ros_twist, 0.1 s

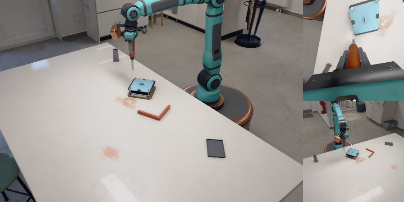R 646 109 986, 0 -1 -100, 48 88 0, 31. Base. Camera 948 1628 1691, -22 -79 -57, -96 27 0

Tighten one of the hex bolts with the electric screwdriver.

twist: {linear: {x: -0.014, y: 0.091, z: -0.047}, angular: {x: 0.00, y: 0.00, z: 0.00}}
gripper: {position: 0.000}
cmd_vel: {linear: {x: 0.000, y: 0.000}, angular: {z: 0.00}}
